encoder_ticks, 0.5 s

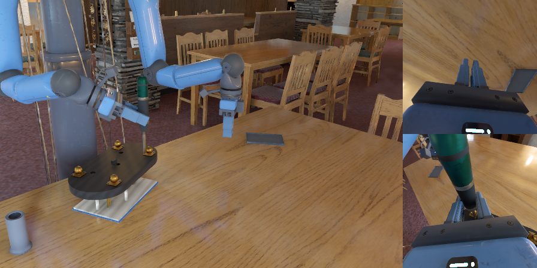R joints -17 -14 120 47 -63 127, 417 40 218, 38 80 -46, 90 -43 1, 30. L joints 19 5 104 0 -109 21, 439 339 117, 1 -1 -100, -64 77 -1, 11. Torso joints 725. Base. Camera 1291 -403 573, -74 55 -38, 58 81 3
1857,1889,3414,2588,1327,3493,30,2265,2102,3236,2049,806,2284,11,725,0,0,2048

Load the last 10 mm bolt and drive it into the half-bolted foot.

1853,1890,3400,2589,1338,3487,0,2266,2105,3233,2049,806,2284,11,724,0,0,2048
